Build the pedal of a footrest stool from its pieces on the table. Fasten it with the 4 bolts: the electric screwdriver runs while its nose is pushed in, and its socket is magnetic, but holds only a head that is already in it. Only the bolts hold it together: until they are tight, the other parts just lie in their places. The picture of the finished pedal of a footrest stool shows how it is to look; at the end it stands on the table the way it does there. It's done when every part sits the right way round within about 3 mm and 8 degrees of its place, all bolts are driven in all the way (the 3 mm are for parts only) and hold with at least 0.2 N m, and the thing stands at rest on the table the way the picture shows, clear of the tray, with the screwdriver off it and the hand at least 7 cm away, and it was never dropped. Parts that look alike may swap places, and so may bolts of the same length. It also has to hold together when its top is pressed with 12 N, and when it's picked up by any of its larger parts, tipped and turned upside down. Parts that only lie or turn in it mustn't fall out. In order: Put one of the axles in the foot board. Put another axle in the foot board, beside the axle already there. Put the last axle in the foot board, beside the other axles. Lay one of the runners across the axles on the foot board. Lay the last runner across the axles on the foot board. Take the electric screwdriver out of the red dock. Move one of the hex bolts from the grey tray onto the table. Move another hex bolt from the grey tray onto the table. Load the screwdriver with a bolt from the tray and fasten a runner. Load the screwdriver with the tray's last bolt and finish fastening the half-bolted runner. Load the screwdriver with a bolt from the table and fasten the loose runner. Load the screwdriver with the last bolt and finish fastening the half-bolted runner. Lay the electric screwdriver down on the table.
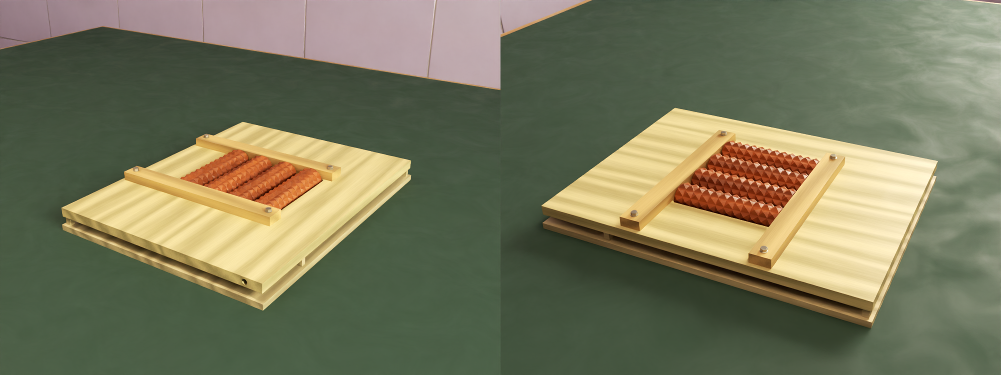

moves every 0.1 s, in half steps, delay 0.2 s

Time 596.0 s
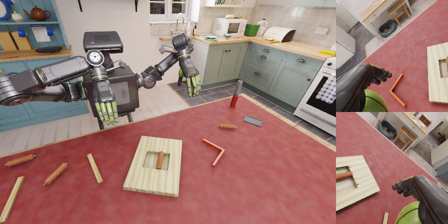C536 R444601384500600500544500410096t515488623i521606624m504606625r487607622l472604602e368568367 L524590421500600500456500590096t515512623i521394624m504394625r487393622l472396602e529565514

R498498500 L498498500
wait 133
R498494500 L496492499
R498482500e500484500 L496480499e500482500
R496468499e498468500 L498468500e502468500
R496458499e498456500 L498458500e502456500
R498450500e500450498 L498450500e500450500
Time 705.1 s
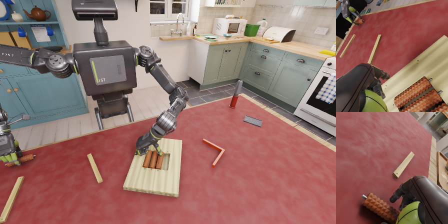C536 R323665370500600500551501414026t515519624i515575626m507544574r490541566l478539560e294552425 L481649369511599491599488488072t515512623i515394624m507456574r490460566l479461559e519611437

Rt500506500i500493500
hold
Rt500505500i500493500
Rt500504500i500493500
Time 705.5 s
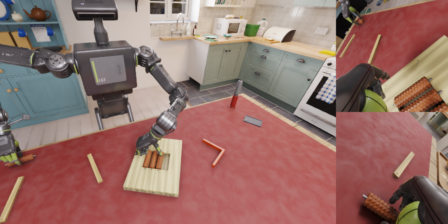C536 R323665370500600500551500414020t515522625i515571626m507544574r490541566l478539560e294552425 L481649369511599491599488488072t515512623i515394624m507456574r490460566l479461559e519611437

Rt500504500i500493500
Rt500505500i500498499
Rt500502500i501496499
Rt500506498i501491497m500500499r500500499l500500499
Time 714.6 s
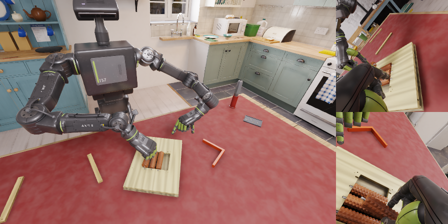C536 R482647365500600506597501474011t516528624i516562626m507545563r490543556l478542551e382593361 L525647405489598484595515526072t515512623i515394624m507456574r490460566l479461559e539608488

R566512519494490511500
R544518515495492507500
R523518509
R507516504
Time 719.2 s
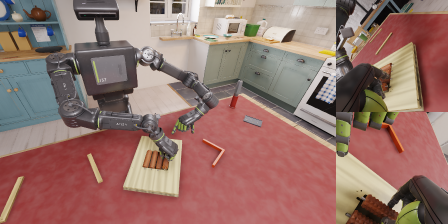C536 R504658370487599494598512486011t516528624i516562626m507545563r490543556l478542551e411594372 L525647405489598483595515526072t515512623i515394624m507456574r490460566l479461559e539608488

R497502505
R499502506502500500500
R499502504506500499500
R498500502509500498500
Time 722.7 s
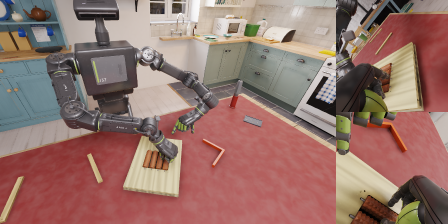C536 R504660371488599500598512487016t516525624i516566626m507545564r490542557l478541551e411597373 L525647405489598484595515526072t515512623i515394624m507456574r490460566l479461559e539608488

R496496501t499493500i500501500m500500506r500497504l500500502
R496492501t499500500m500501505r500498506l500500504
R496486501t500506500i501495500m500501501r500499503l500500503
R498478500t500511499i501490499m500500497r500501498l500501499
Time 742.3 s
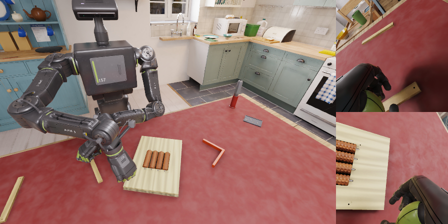C536 R460643341468592525576540448020t515523624i515571626m506544574r490540566l478539559e383583359 L410666373500600500579500561016t517475606i517431607m506456573r490460566l479461559e485631435

L497516505500502500500
L500510502
hold
hold
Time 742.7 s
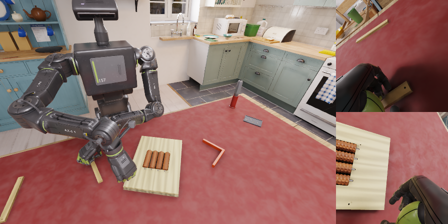C536 R460643341468592525576540448020t515523624i515571626m506544574r490540566l478539559e383584359 L408671374500600501580499560019t517477606i517430608m506456574r490460566l479461560e484633437

L502498502
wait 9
L500500502
hold
L500500502
L502502502t500495500i500505500
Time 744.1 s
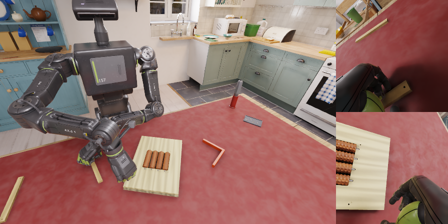C536 R460643341468592525576540448020t515523624i515571626m506544574r490540566l478539559e383584359 L408672374500600500580500560019t517477606i517430608m506456574r490460566l479461560e484633437

hold
hold
L502500502
Lt500498500
Lt500500499i500503499m500500499r500500499l500500499
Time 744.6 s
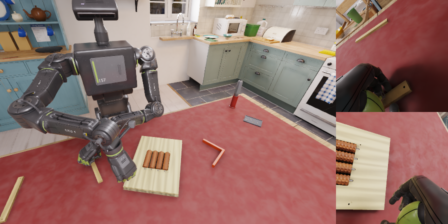C536 R460643341468592525576540448020t515523624i515571626m506544574r490540566l478539559e383584359 L408672374500600500580500560012t517472606i517434607m506456574r490460566l479461560e484633437

Lt500496498i501507498m500500497r500500497l501500497
Lt501491496i502511495
Lm500500497r500500497l501500497
Lt501491497i501509497m500500497r500500497l500500497
Lm500500497r500500497
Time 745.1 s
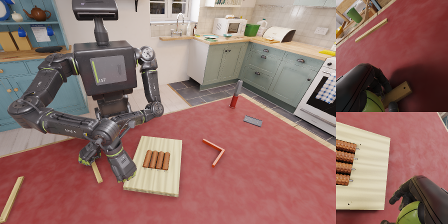C536 R460643341468592525576540448020t515523624i515571626m506544574r490540566l478539559e383584359 L408672374500600501580500560007t517470605i518438606m506456572r490460564l479461558e484633437

L502500502t501491496i502510496m500500497r500500497l500500498
Lt501491496m500500497r500500497l501499498
Li502511495m500500497l501499498
L500500502m500500497r500499498l500499498
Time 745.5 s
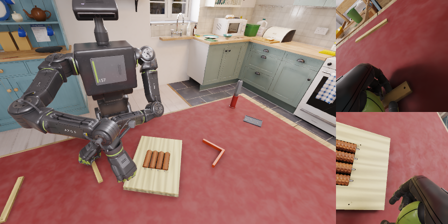C536 R460643341468592525576540448020t515523624i515571626m506544574r490540566l478539559e383584359 L408672374500600500580500560007t517469606i518438607m506456568r490460560l479461555e484633437

Lm500500497
Lm500499498r499499498
Lm500499498l500499499
Lr499499499
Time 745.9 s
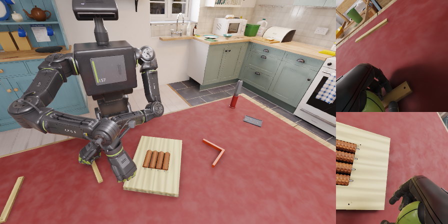C536 R460643341468592525576540448020t515523624i515571626m506544574r490540566l478539559e383584359 L408672374500600500580500560007t517469606i518438607m506456564r491459558l479460552e484633437

Ll500499499
Lr500498499
Le487510512
hold
R500498502
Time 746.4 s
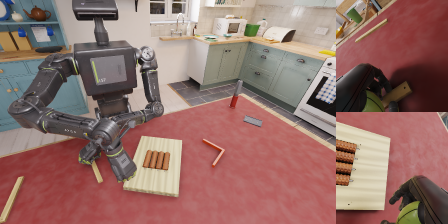C536 R460643341468592525576540448020t515523624i515571626m506544574r490540566l478539559e383584359 L408672374500600500580500560007t517469606i518438607m506455563r490458556l478458551e484633437

hold
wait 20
L500496502
L500492502e510492492
L500482502e520482482
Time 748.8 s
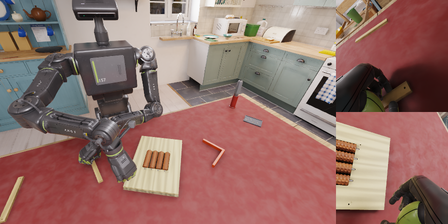C536 R460643341468592525576540448020t515523624i515571626m506544574r490540566l478539559e383584359 L408672374500600500580500560007t517469606i518438607m506455563r490457556l478458551e482634439

L502472502
L500462502
L500458502
L500456502
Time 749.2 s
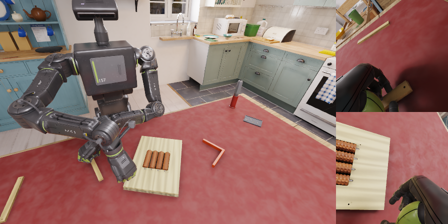C536 R460643341468591525576540448020t515523624i515571626m506544574r490540566l478539559e383584359 L408668374500600500580500560007t518469606i518438608m506455563r490457556l478458551e485632436

L502460502
L501468504e509486487
L500478502e511484486
hold
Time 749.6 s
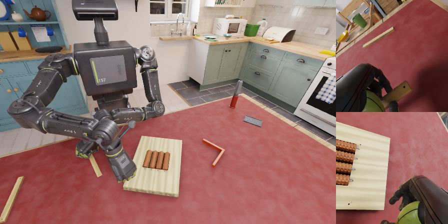C536 R460643341468592525576540448020t515523624i515571626m506544574r490540566l478539559e383584359 L408659374500600500580500560007t518469606i518438608m506455563r490457556l478458551e486629433

L500496502
hold
hold
hold
hold
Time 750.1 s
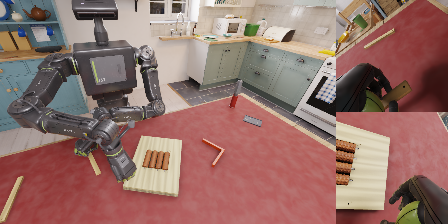C536 R460643341468592525576540448020t515523624i515571626m506544574r490540566l478539559e383584359 L408658374500600501580500560007t518469606i518438608m506455563r490457556l478458551e487627431

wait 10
Lt500491495
hold
hold
hold
hold
Lt500491496i502511494
hold
hold
hold
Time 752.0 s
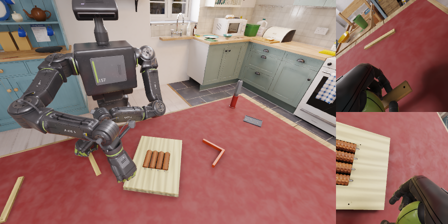C536 R460643341468592525576540448020t515523624i515571626m506544574r490540566l478539559e383584359 L408658374500600501580500560007t517469606i518438608m506455563r490457556l478458551e487627431

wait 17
Lt499491496
hold
hold
hold
Lt501492496
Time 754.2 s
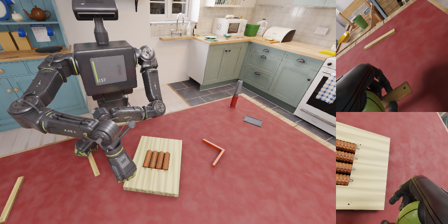C536 R460643341468592525576540448020t515523624i515571626m506544574r490540566l478539559e383584359 L408658374500600501580500560007t517469606i518438608m506455563r490457556l478458551e487627431

hold
hold
hold
hold
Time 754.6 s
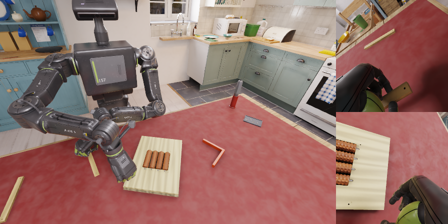C536 R460643341468592525576540448020t515523624i515571626m506544574r490540566l478539559e383584359 L408658374500600501580500560007t516469606i518438608m506455563r490457556l478458551e487627431

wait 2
R500496502500502498500
R498494500504504491500
R494494499508508481500
R492492498511512476500
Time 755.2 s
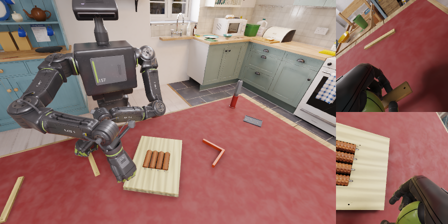C536 R460643341470592525576539448020t515523624i515571626m506544574r490540566l478539559e383584359 L408658374500600501580500560007t517469606i518438608m506455563r490457556l478458551e487627431

R493492496512514472500
R493492496512514470500
R493490496512514470500
R494490499512516470500
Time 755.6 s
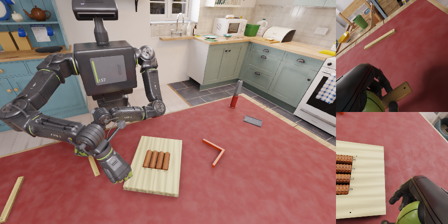C536 R460642340490593535577529444020t515523624i515571626m506544574r490540566l478539559e374587359 L408658374500600501580500560007t517469606i518438608m506455563r490457556l478458551e487627431

R494492499513516468500t500498500i500502500
R492494498513514468500
R492494498512514470500
R492492498512516470500e458522516
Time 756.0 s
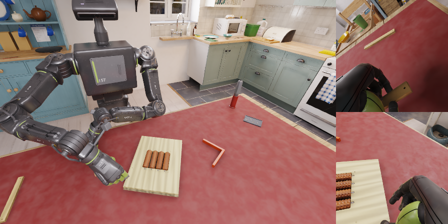C536 R459640340517589543576516437021t515522624i515572626m506544574r490540566l478539559e362593361 L408658374500600501580500560007t517469606i518438608m506455563r490457556l478458551e487627431

R492492498512516470500
R494492499512514470500 L502498502
R494494499512514470500
R494494499513516468500
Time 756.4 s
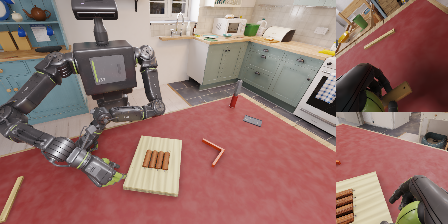C536 R458639339541578548571505429022t515521624i515573626m506544574r490540566l478539559e352598364 L408658374500600501580500560007t517469606i518438608m506455563r490457556l478458551e487627432

R494496499513514468500
R496496499512514470500
R496496499512514470500
R496496501512514472500
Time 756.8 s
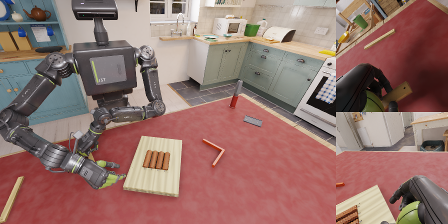C536 R458637338563560548563496422022t515521624i515573626m506544574r490540566l478539559e346606370 L408658374500600501580500560007t517469606i518438608m506455563r490457556l478458551e487627432

R498496502511512478500
R500496502507508485500
R500496502504504491500 L508492500500496502500
L525480495502490509500
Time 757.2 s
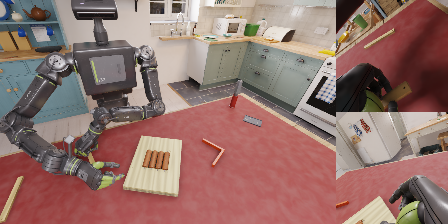C536 R457636337578543546554492416022t515521624i515573626m506544574r490540566l478539559e343614376 L408658374500600501580500560007t517469606i518438608m506455563r490457556l478458551e487627432

R501498504500500498500 L545468491507486514500
L562456488511480518500
R502498502 L570450485512476521500
L573448484514476523500
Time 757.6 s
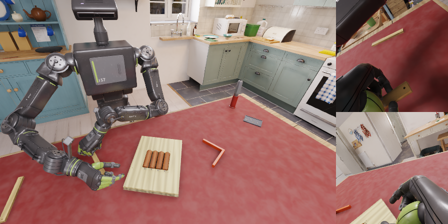C536 R457636337580540545552492415022t515521624i515573626m506544574r490540566l478539559e343616378 L415653372492600504574503567007t517469606i518438608m506455563r490457556l478458551e491627433

L575448480514474523500
L575446480514474521500
L571446481512476521500
L567448479512476523500
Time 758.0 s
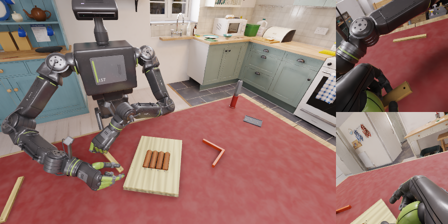C536 R457636337580540545553491415022t515521624i515573626m506544574r490540566l478539559e343616378 L430641368474596511558507581007t517469606i518438608m506455563r490457556l478458551e500626437

L562454474511476525500
L553460470511478529500
L545464466508480530500
L540468465508482530500i502512493
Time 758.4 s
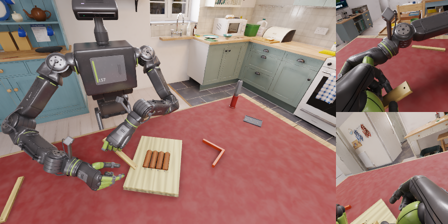C536 R457636337580540545553491415022t515521624i515573626m506544574r490540566l478539559e343616378 L444631363455588512541509591007t517469606i518438608m506455563r490457556l478458551e506624439

L536470464508482530500
L534472464506482532500
L532472463506482532500
L531474465506484530500e505492493
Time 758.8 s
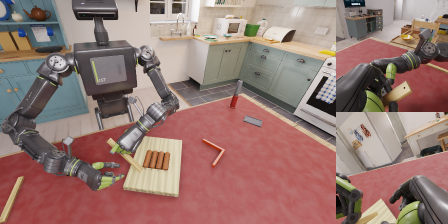C536 R457636337580540545552492415022t515521624i515573626m506544574r490540566l478539559e343616378 L452623354434574510526510596007t517469606i518438608m506455563r490457556l478458551e507624439

L533474466506484530500e515486495
L533474468507482528500
L527476475506486524500
L518482483503490517500
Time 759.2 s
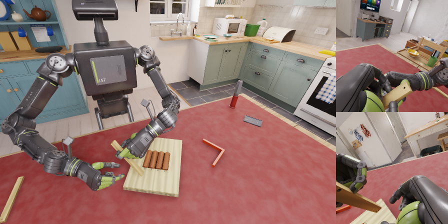C536 R457636337580540545552492415022t515521624i515573626m506544574r490540566l478539559e343616378 L458617346417556504511509599007t517469606i518438608m506455563r490457556l478458551e508622438

L508490489500494510500
hold
L502498502
hold
